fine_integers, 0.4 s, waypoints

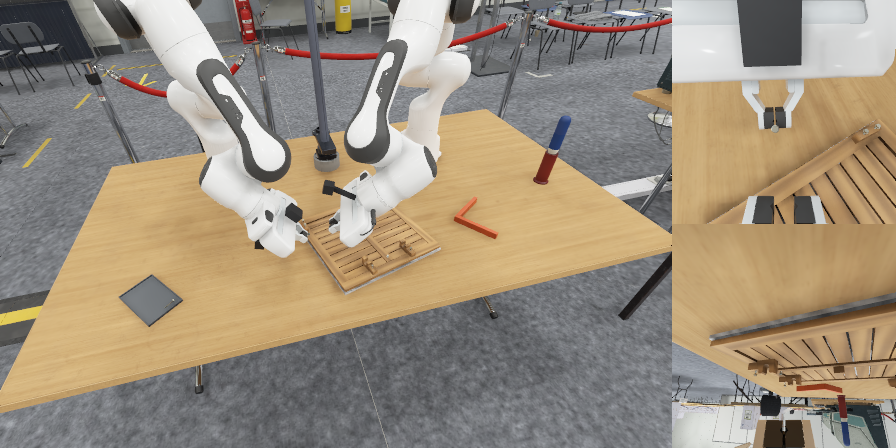R 501 -167 873, 15 66 -73, -98 18 -4, 2. L 513 -85 901, -20 -75 -63, -97 26 0, 12. Camera 1155 -205 1467, -74 14 -65, 23 97 -5
50117,-16682,87319,-16039,18969,5852,158,51340,-8486,90061,14309,-18612,6864,1198

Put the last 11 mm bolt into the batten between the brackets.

50457,-11830,87919,-14754,18994,6462,0,51322,-8567,90078,14310,-18607,6871,1198
